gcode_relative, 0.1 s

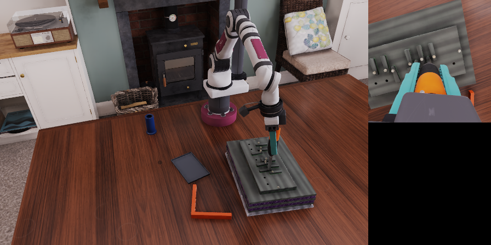R 477 16 953, 8 16 -98, 89 -45 0, 30. Camera 1127 -416 1604, -79 17 -59, 25 97 -5

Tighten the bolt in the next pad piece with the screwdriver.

G91 G1 X0.1 Y0.1 Z1.2 A0.0 B0.0 C0.0 S0.0
